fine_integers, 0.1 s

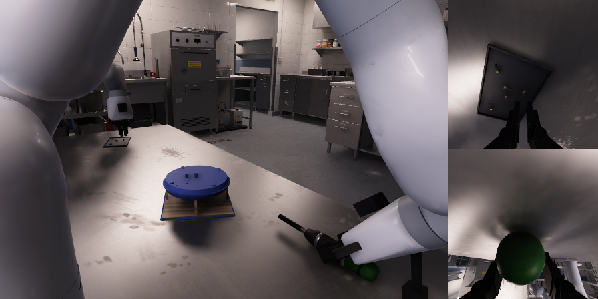R 509 -362 32, 0 71 -71, -100 0 0, 56. L 395 650 52, -1 -19 -98, 100 -1 -1, 10. Camera 101 -587 343, 54 79 -30, 83 -56 1
50922,-36200,3221,-17623,17620,7302,5603,39485,65026,5178,21309,21224,-2160,993

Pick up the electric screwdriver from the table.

51017,-36190,2922,-17616,17617,7258,5601,39469,65040,5180,21306,21225,-2162,997
